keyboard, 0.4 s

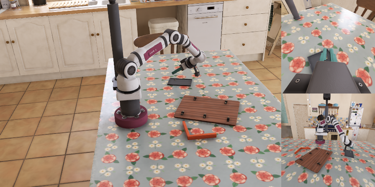R 170 760 1750, -56 60 57, 71 -1 71, 10. Camera 819, -3 46 89, 100 7 0

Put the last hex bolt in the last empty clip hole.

> d2 f7 s2
